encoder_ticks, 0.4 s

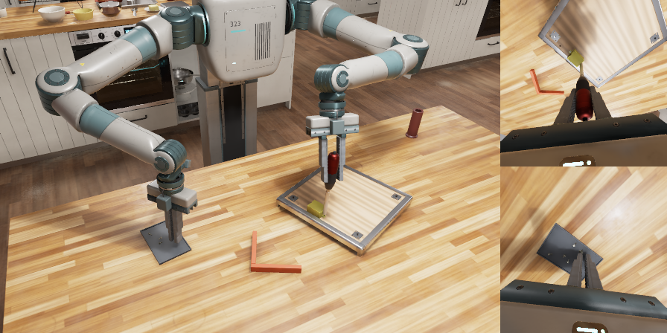R joints 75 64 -97 107 -109 73 -81, 539 -427 29, 5 -7 -100, 79 62 0, 7. L joints 84 19 -86 101 -115 84 -113, 660 -8 189, 34 -10 -93, 26 97 -1, 32. Torso joints 706. Camera 1320 -554 820, -74 34 -58, 42 91 0
2898,2781,940,3270,811,2874,1125,7,3002,2262,1070,3192,743,3007,764,32,706

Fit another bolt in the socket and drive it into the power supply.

2894,2780,944,3269,816,2888,1286,9,2998,2266,1069,3198,740,3005,767,22,708
